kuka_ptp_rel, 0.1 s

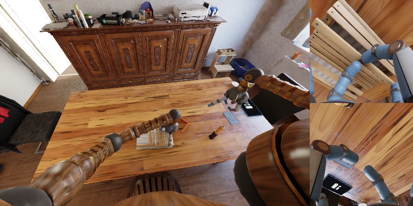R joints 91 85 -101 104 82 -81 19, 518 -631 317, 0 0 -100, 100 -9 0, 22, tips 0 -21 163, 146 0 158, 0 21 163, -144 0 160. L joints -1 34 -74 86 29 -99 160, 481 -177 85, 4 8 -100, -8 -99 -9, 7, tips 0 13 163, 121 0 175, 0 -13 162, -121 0 175. Torso joints 510. Base. Camera 110 -17 987, 61 -9 -79, -14 -99 0

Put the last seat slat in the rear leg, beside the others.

R: GRIP(22.0)
L: PTP_REL {A1 -0.08, A2 -0.05, A3 -0.01, A4 -0.23, A5 -0.07, A6 0.21, A7 -0.04}
L: GRIP(0.0)
